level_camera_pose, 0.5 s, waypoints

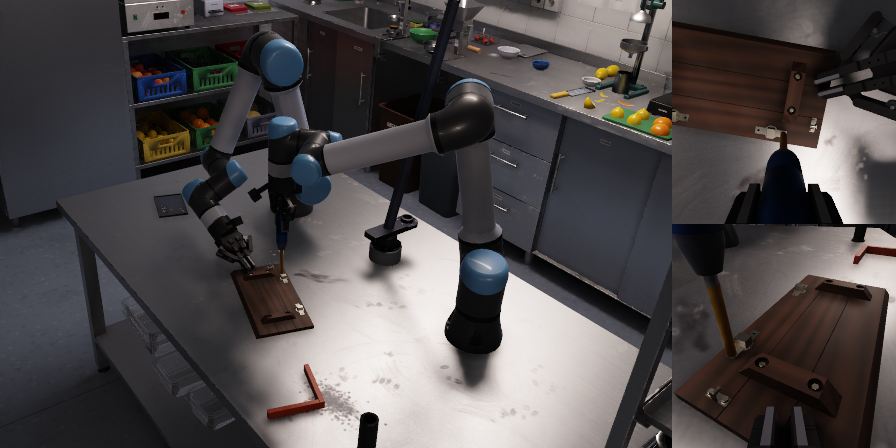R -203 1099 1668, 63 52 -57, -67 0 -74, 10. L -101 940 1647, 1 100 0, -50 0 87, 32. Camera 1892, 3 50 87, 100 -5 0
R449775667563552443433500426010 L475735662501600500450500587032

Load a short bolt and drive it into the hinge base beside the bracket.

R449776667563553443433500426010 L475736662501600500450500587023
